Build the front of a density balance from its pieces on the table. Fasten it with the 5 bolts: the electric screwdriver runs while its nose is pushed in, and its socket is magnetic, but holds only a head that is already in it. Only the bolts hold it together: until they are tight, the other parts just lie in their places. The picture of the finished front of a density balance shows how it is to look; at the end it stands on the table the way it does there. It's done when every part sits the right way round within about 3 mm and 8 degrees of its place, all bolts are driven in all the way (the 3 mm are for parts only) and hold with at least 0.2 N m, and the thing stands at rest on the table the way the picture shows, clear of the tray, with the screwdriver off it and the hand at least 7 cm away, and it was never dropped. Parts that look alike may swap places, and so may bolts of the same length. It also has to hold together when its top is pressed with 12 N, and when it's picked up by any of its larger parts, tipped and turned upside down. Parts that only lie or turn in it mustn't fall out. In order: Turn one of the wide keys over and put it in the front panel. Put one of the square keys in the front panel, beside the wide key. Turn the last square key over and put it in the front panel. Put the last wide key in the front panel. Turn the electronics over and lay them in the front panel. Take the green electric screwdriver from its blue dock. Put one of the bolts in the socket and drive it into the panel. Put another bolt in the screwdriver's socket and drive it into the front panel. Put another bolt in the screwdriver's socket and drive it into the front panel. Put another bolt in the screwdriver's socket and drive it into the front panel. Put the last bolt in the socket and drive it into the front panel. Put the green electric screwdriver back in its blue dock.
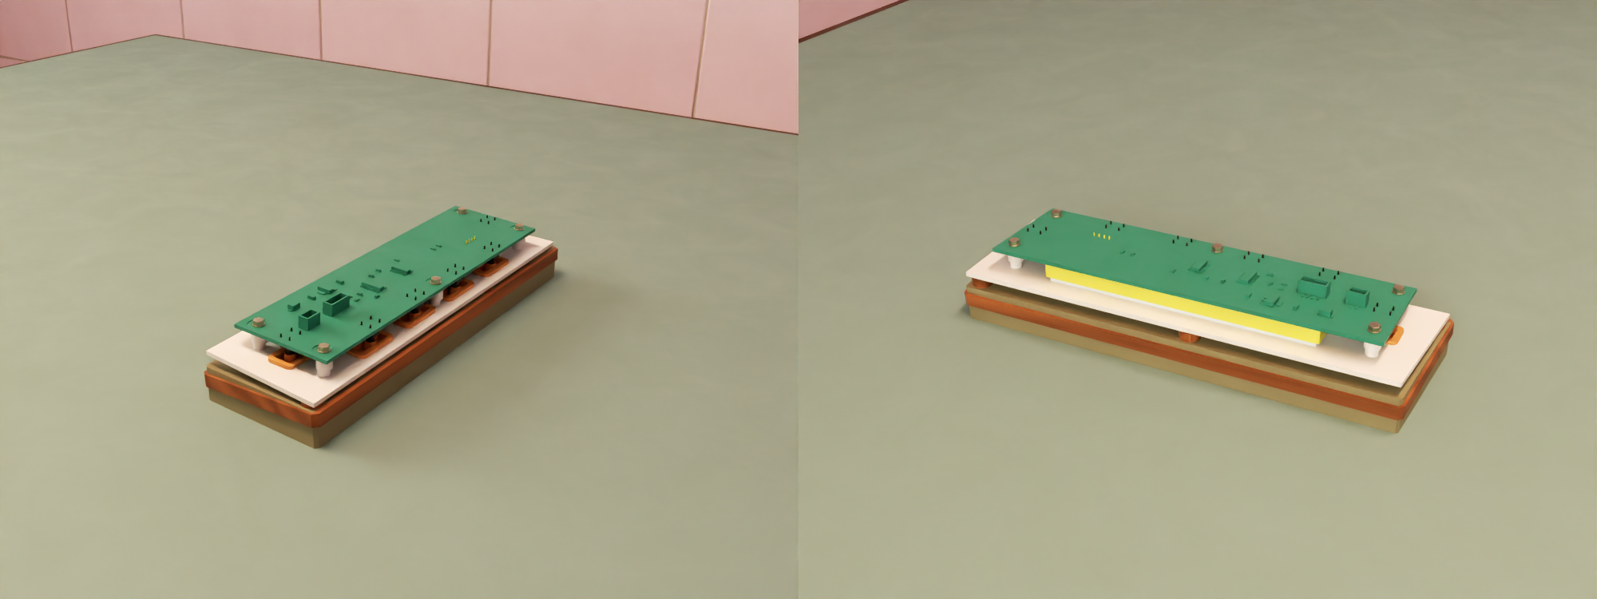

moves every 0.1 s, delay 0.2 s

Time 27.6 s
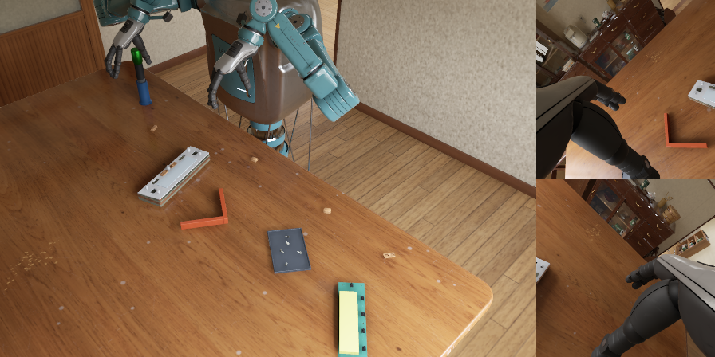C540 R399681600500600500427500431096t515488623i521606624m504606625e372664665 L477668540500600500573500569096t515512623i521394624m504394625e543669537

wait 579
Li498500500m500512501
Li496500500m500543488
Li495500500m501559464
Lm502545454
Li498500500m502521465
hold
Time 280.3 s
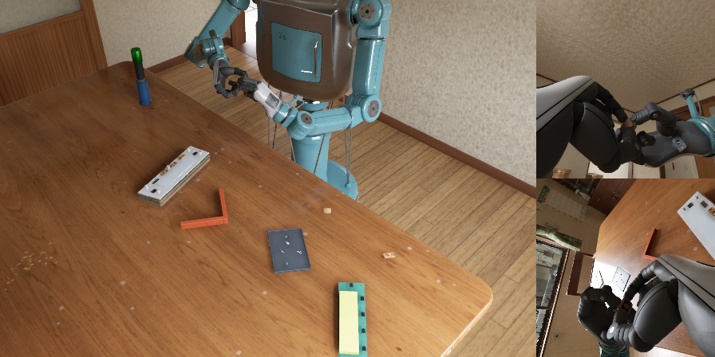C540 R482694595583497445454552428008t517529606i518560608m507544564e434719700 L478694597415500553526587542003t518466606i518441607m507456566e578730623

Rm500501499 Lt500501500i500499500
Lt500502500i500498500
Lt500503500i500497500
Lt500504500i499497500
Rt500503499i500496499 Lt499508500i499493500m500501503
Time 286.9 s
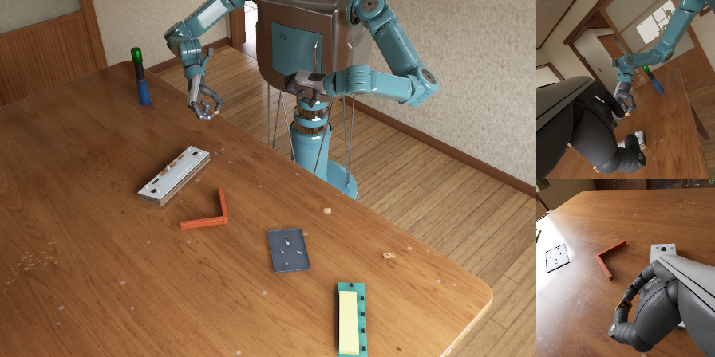C540 R460718591569568475444528422005t518531607i518558608m506545562e421700691 L522695578468590530584542464018t517476606i517430607m506456574e609692589

R485517497506494517500 L526517491484496482500
R485516497506494517500 L527520491489488487500e528487509
R486517497505494517500 L527521491494479492500
R486517497505494517500 L526521491497473496500
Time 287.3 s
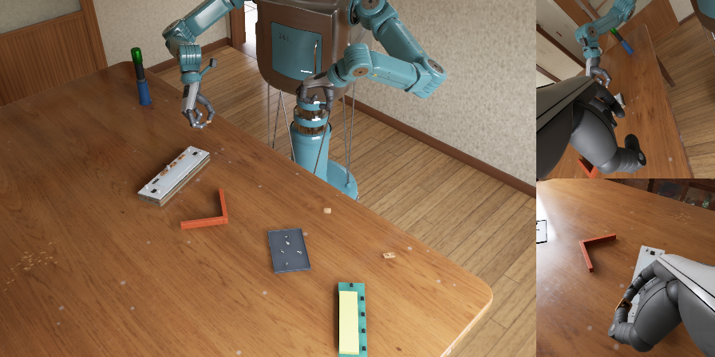C540 R452726591551585486445520419005t518531607i518558608m506545562e420696687 L535701573496600505591506459018t517476606i517430607m506456574e613683587

R486517497505494517500 L525521490499470499500
R486517497505494516500 L525521489500468500500
R487518497505495516500e502494491 L525520489500468500500
R488518497504495515500 L526519489500468500500
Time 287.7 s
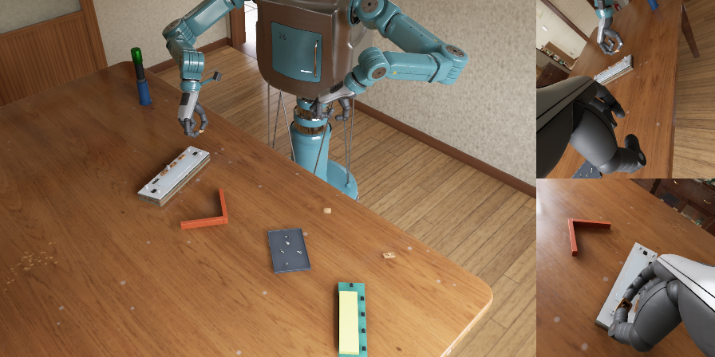C540 R445734590529595496448513415005t518531607i518558608m506545562e422694682 L546710569501600501600499498018t517476606i517430607m506456574e630677596

R491518497503496512500 L526518489500468501500
R494519498502497508500 L526518490499469501500
R497518499 L523516491500472500500
R500514500 L518513493500476500500
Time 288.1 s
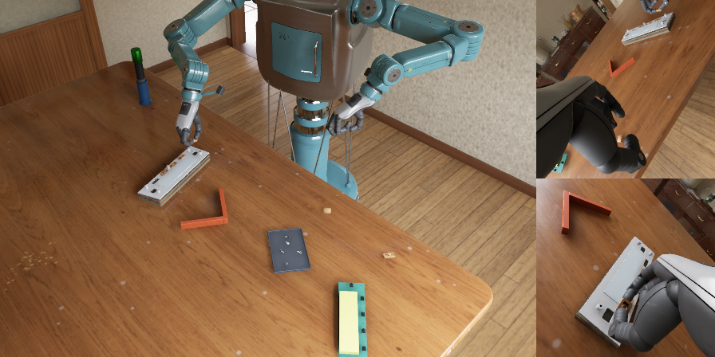C540 R440742589510599503452507413005t518531607i518558608m506545562e423693679 L557718564500600501590500544018t517476606i517430607m506456574e642664606

R500508500 L510508496500485500500
R501503500500500500500 L504503499500494500500
hold
hold
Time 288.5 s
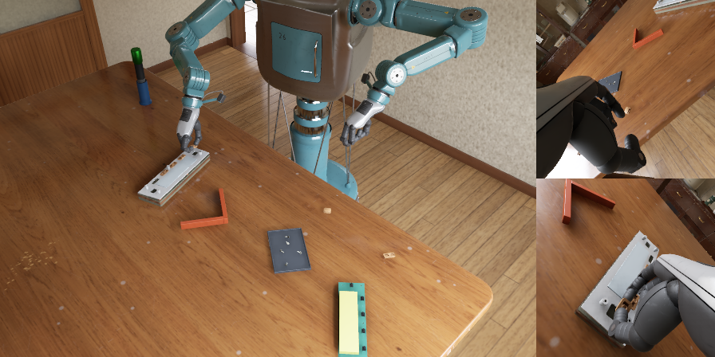C540 R439747588509600503452507412005t518531607i518558608m506545562e425695678 L563723562500600501573500568018t517476606i517430607m506456574e644656609

hold
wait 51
R499503500503501501500
R499506499506502501500
R500507499507503501500
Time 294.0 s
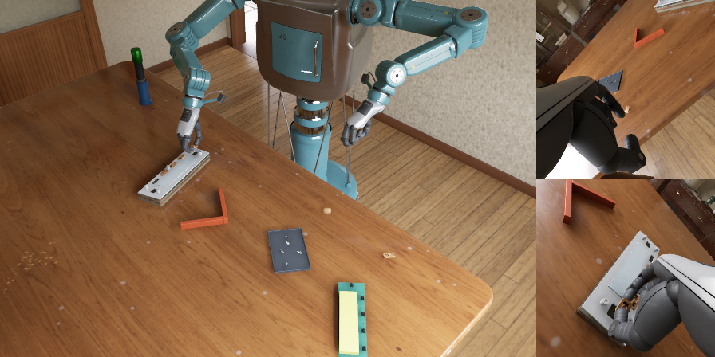C540 R440747589508600504452507412005t518531607i518558608m506545562e425695678 L564723562500600501573500568018t517476606i517430607m506456574e644656609

R501507500506503501500
R501507500504501500500
R500506500502500500500
hold
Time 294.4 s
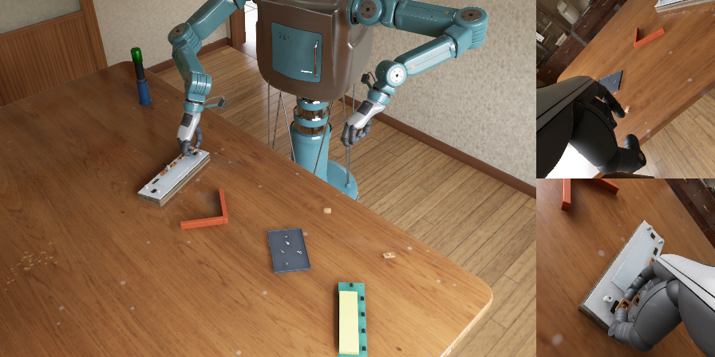C540 R440750589507599513449515415005t518531607i518558608m506545562e428695674 L564723562500600501573499568018t517476606i517430607m506456574e644656609

hold
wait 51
R501501499
hold
R501502499
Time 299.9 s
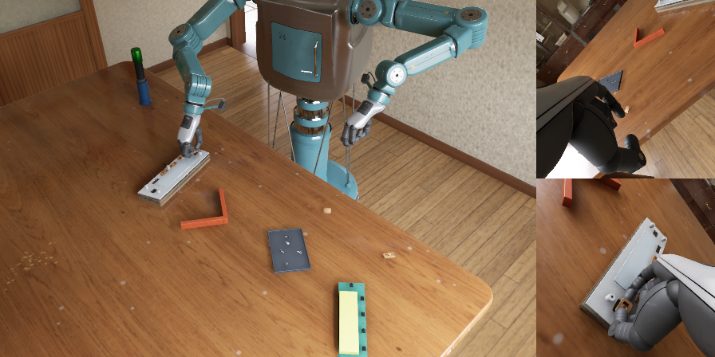C540 R439752589507599514449515415005t518531607i518558608m506545562e428695673 L564723562500600501573499568018t517476606i517430607m506456574e644656609

R501502500
R501503500
hold
hold
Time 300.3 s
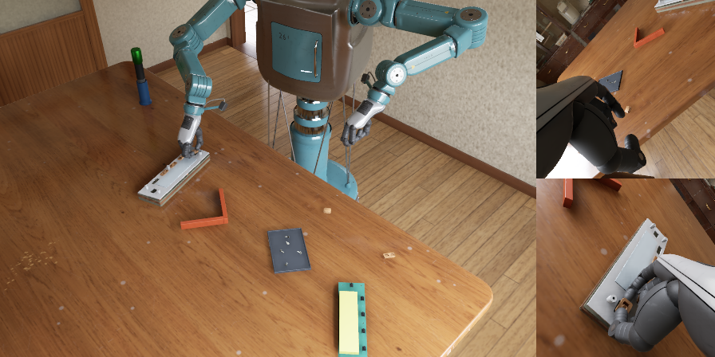C540 R440752588507599513449515415005t518531607i518557607m506545562e429695673 L564723562500600501573500568018t517476606i517430607m506456574e644656609

R500502501
R500502500
R499502499
R500502499
R501502499
R502501501
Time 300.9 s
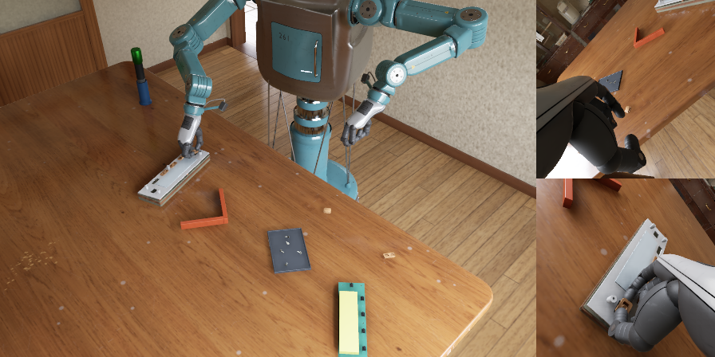C540 R440752588507599513449515415005t518531607i518557607m506545562e429695673 L564723562500600501573500568018t517476606i517430607m506456574e644656609

R502502502
R501502503
R500502503
R499502502
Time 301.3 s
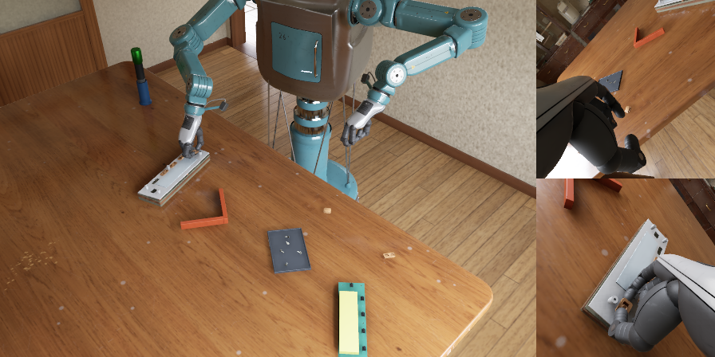C540 R440752588507599513449515415005t518531607i518557607m506545562e429695673 L564723562500600501573499568018t517476606i517430607m506456574e644656609

R498502501
R497502501
R497502500
R498502498
